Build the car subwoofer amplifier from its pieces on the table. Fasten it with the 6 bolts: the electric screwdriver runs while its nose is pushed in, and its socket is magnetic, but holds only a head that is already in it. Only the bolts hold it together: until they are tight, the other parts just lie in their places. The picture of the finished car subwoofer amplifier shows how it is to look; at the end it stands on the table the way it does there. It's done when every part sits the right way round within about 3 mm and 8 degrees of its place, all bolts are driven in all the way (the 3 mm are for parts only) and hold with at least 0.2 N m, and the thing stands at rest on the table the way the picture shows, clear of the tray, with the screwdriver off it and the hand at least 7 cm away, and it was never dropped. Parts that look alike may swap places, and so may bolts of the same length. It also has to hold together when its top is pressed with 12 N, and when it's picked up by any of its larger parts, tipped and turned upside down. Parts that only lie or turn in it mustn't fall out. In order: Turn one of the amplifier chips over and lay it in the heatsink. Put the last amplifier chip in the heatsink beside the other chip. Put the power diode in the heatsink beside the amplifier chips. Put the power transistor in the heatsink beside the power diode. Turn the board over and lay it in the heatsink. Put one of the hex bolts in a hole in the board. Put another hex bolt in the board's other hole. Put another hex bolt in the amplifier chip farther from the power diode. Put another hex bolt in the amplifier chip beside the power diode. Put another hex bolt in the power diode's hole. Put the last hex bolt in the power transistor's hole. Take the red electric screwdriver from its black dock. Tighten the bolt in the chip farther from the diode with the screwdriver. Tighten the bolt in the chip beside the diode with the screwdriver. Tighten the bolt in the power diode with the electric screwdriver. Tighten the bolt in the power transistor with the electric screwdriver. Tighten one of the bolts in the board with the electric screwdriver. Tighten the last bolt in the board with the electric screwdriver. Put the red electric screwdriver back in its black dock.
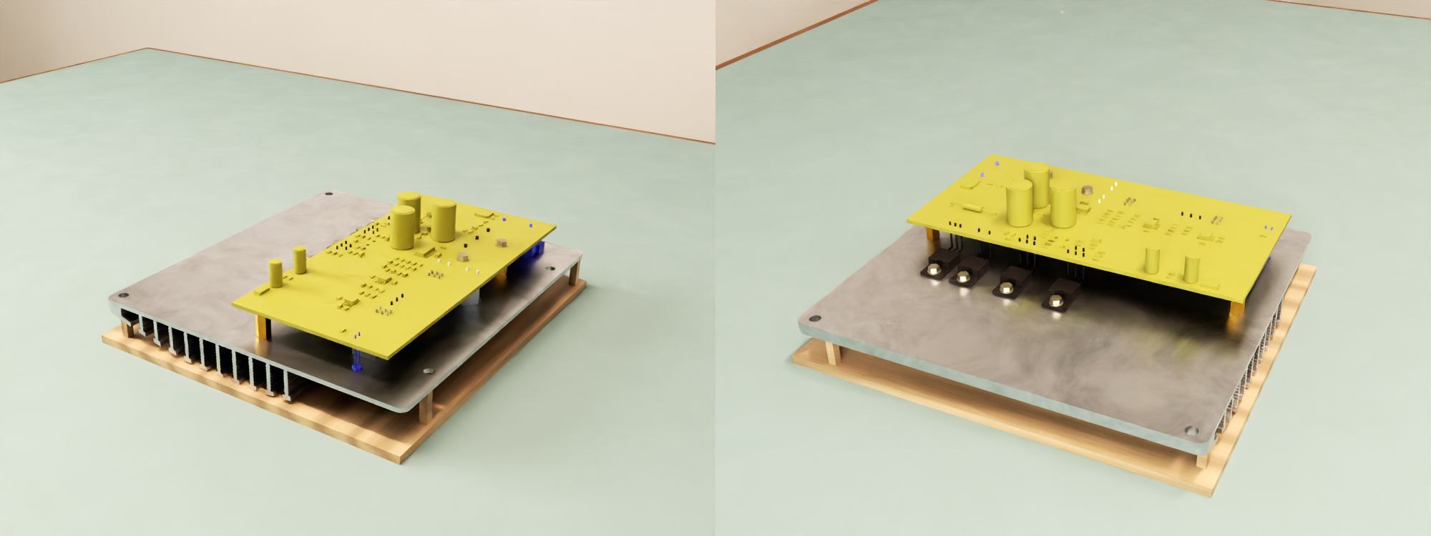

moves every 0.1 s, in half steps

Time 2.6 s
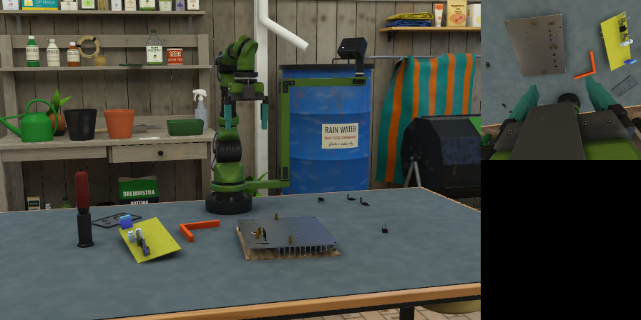C510 R504550632500600500402500481094e490501708

hold
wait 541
R506498503503502500500
R516496507506504500460
R535494515510508501460
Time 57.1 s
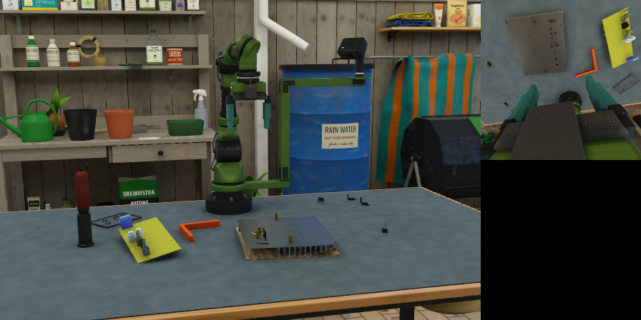C510 R506549633500600503402500483094e490501707

R554494525514512503460
R574494536517514503460
R588492548518514501460
R594490553518514501467
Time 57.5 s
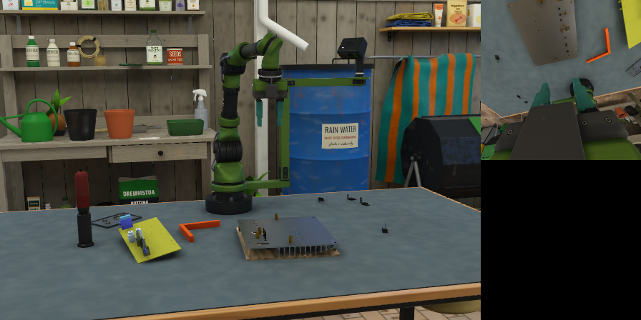C510 R523547642499599515400500493040e493502704

R592490558516512501500
R588490562516512501500
R584488566516512499500
R577490570516512499500
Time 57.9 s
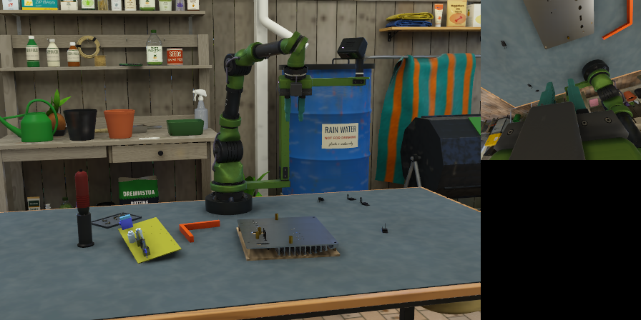C510 R542545656500596527400500502028e497503703

R574490573516512499500
R571492579516512499500
R570494586514510497500
R563500590514510497500
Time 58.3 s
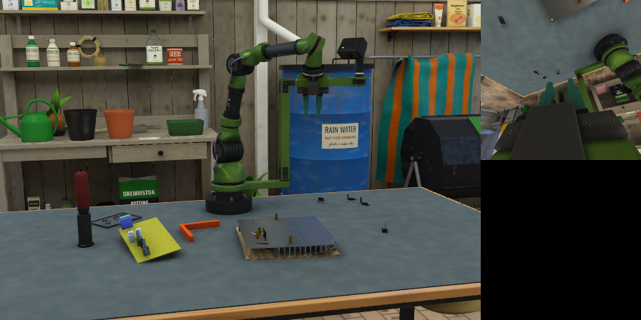C510 R556544671503593536400500510028e500503705

R557504593514512497500
R553504594514512497500
R551506596514512497500
R543518596514512497500
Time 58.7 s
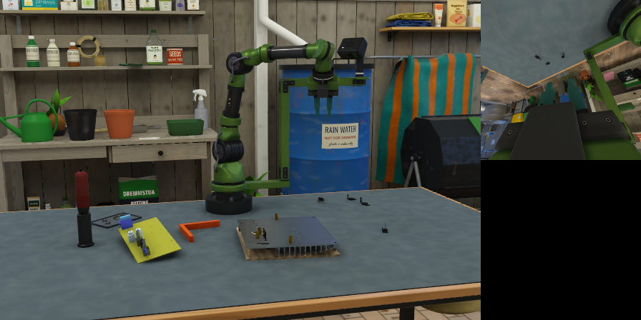C510 R568545692508589545402500518028e499502710

R534530593514510497500
R527540589514510497500
R523546588513512496500
R516556586513512496500
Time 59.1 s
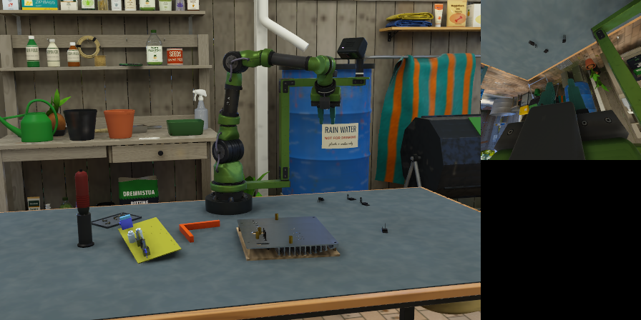C510 R575555715515583554404500527028e496501716

R510566581513510496500
R506572576511508494500
R502576572510508496500
R499584564510508496500
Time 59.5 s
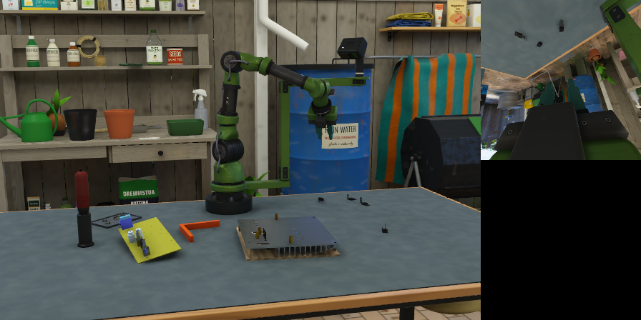C510 R576569729520578559405500533028e494500719

R496592552508508497500
R497598542507508496500
R497600537507506496500
R496602530506506497500
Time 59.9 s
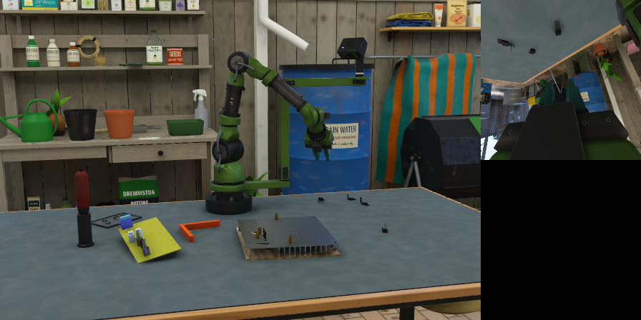C510 R575592741526573563408500538028e499501716

R496602527506506497500
R496600518506504497500
R494596511503504497500
R496582507503504497500
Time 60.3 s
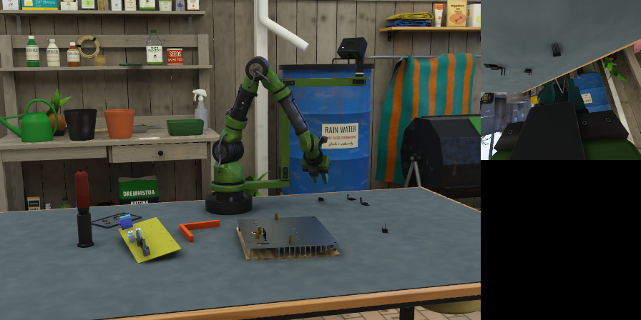C510 R574614745529570565409500541028e514507705

R499568504
R501546501
R501526501
R500510500
